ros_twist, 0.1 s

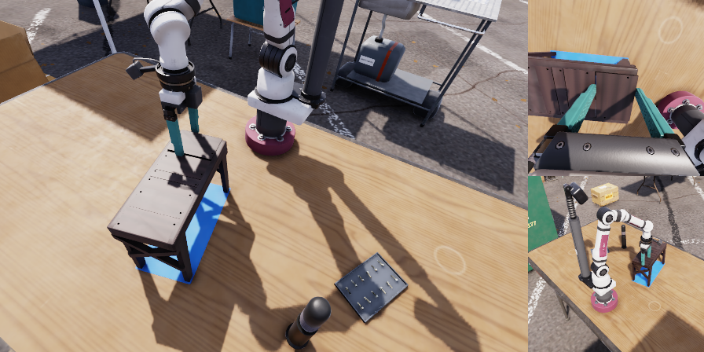R 313 -64 200, 3 0 -100, -96 -26 -3, 73. Camera 645 293 619, -59 -28 -76, -49 87 7

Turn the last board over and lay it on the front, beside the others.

twist: {linear: {x: 0.010, y: 0.000, z: 0.003}, angular: {x: 0.00, y: 0.00, z: 0.00}}
gripper: {position: 0.066}
